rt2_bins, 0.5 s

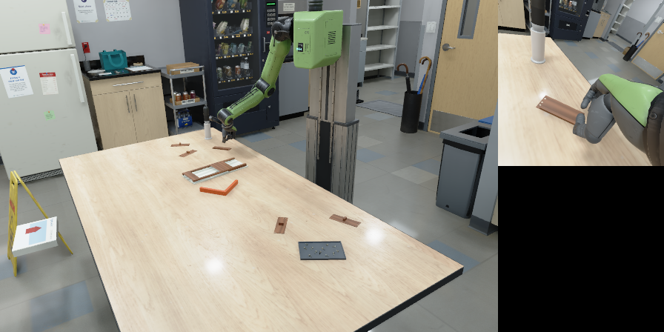R 247 -466 48, 10 -21 -97, -90 -44 0, 4, tips 17 33 106, 18 61 108, 6 43 74, -10 40 66. Base. Camera 1510 1160 778, -61 -69 -40, -74 67 -4

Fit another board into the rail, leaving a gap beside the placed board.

0 128 128 122 128 128 128 244 128 128 128 128 128 128 128 128 128 128 128 128 128 128 128
